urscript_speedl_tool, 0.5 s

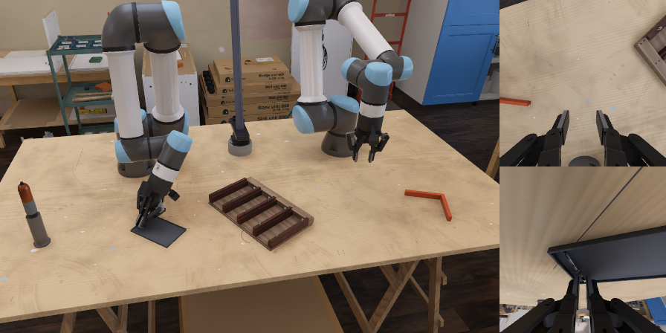R -329 824 998, -43 80 -41, 70 1 -71, 10. L 378 663 1138, 0 100 0, -100 0 6, 40. Camera 1615, 1 53 85, 100 -1 0

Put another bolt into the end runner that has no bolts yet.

speedl(in_tool([0.001, 0.004, 0.000, 0.00, 0.00, 0.00]), a=5) # right
rq_move(254) # right
speedl(in_tool([0.000, 0.000, 0.000, 0.00, 0.00, 0.00]), a=5) # left
rq_move(135) # left
